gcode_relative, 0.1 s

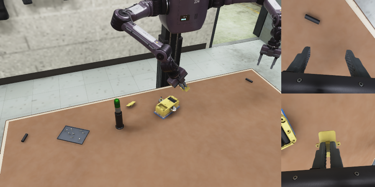R 465 -165 894, 0 55 -84, -28 80 53, 7. L 468 400 927, 8 -10 -99, 77 64 0, 68. Base. Camera 1381 -727 1736, -72 23 -65, 31 95 -1

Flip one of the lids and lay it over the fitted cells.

T1 G91 G1 X2.8 Y-16.2 Z-7.0 A-7.1 B-0.6 C1.9 S0.0
